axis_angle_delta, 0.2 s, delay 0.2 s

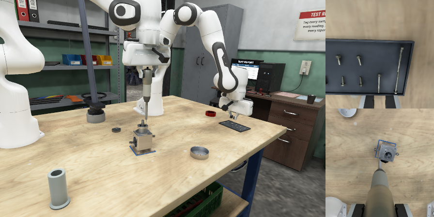R 410 45 305, 0 0 -100, 0 -100 0, 38. L 488 622 46, 0 0 -100, -99 10 0, 14. Camera 1004 -402 389, -71 64 -28, 66 75 5

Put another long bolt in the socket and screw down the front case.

right position: 0.0 -0.1 -0.9; gripper: 0.0
left position: 0.0 0.0 0.0
